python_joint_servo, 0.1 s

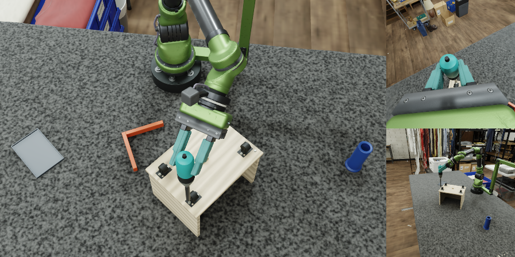R joints -16 12 12 85 -69 62 -127, 528 119 376, 76 -27 -59, -34 -94 -1, 37. Camera 894 192 1108, -52 -8 -85, -13 99 -1
arm.servo_j([-0.285, 0.218, 0.212, 1.477, -1.201, 1.080, -2.224])
arm.gripper.move(0.037)

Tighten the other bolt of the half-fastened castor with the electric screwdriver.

arm.servo_j([-0.290, 0.216, 0.208, 1.523, -1.221, 1.048, -2.168])
arm.gripper.move(0.027)
